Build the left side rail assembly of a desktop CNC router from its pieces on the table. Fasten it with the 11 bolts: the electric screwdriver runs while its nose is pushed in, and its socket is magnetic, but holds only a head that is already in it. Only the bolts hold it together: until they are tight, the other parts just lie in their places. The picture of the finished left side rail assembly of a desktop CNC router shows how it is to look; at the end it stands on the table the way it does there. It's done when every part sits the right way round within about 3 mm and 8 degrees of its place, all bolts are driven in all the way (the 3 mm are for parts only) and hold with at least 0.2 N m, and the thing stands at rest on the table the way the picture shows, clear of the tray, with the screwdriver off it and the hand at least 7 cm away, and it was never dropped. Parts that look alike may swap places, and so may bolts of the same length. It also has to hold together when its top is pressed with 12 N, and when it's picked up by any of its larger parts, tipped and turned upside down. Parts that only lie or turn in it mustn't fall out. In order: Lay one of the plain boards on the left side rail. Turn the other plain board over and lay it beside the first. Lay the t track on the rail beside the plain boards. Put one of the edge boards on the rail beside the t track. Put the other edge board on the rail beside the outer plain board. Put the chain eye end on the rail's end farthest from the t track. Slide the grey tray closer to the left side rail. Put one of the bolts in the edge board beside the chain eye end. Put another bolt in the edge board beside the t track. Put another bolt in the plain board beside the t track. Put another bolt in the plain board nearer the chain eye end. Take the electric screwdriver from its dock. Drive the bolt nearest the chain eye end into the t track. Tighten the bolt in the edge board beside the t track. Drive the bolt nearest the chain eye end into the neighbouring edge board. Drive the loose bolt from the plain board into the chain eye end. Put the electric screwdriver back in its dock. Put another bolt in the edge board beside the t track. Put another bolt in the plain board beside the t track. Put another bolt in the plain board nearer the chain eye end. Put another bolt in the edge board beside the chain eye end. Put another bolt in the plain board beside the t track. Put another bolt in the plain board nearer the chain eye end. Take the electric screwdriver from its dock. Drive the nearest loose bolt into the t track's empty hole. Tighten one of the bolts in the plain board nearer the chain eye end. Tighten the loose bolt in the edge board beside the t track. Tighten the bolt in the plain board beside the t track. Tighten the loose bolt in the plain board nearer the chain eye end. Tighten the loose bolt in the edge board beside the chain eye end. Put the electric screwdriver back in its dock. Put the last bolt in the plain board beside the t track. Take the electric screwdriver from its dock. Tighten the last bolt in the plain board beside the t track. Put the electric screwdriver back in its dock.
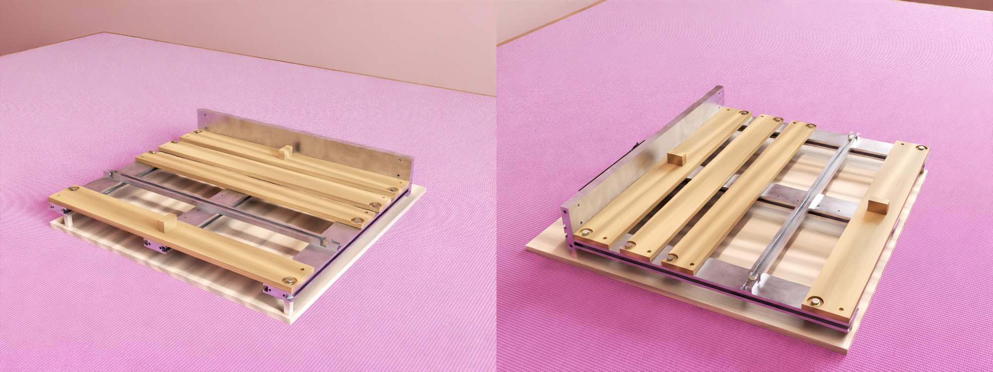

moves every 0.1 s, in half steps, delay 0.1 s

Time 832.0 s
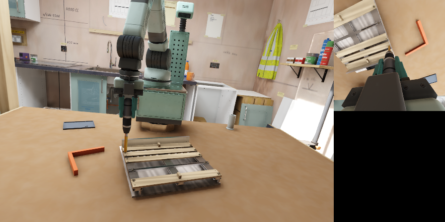C516 R470556411500600500402500482031e477431460

hold
R500500500
hold
hold
hold
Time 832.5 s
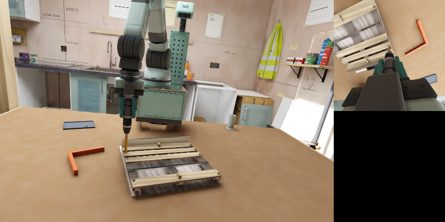C516 R470556411500600500402500482031e478431460

hold
hold
R501500502500504500500
R502500501500516500500
R502500501502528499500
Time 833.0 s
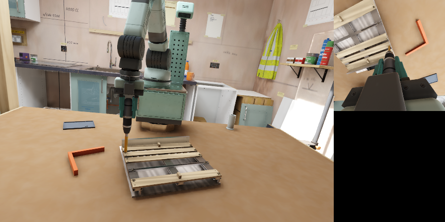C516 R471556411500600499401500485031e478431460

R502500499502536499500
R500502500502538499500
R498502501500536500500
R496500501500536500500
R497500503502536499500
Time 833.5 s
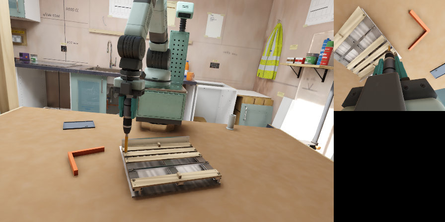C516 R471556411500600499401500517031e481431459

R499500502502536499500
R501502504500536500500
R503502503500536500500
R503500503502536499500
R502500501501536498500
